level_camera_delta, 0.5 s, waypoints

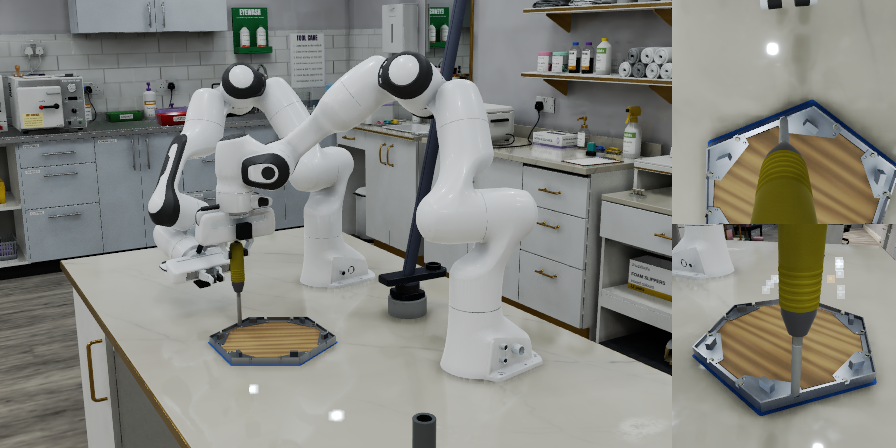R -320 606 1967, 62 26 -74, -77 0 -64, 9. L -250 510 1864, -2 100 3, 82 0 57, 34. Camera 707, 0 23 97, 100 2 0

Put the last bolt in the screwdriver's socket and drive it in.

R500500500500500500501 L500505500500500500493
